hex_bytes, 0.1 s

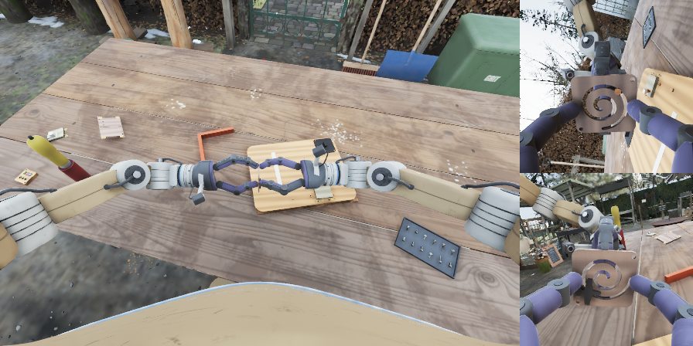R 12 468 298, -100 -1 0, 0 26 97, 45, tips 0 -31 146, 0 30 146. L -18 471 294, 100 0 0, 0 96 -27, 45, tips 0 28 145, 0 -33 146. Base. Head 0 57. Camera 609, 0 84 54, 100 0 0

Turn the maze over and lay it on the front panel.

800800800800800800C2B80081A7F38007E77E78007FC7F0800800800C398008EE85A8006D18A1800800800800800
